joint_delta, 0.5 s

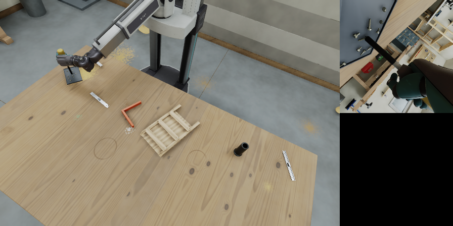R joints 15 69 159 -88 -67 15, 615 -377 119, -52 -85 -10, 85 -50 -16, 0, tips 36 65 102, 19 32 73, 5 29 74, -9 26 68, -20 27 68. Torso joints 660. Base. Camera 1124 621 943, -50 -21 -84, -49 87 7

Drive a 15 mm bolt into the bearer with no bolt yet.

R489506516543394500500t498503499i502499494m500500500r500501491l503501486
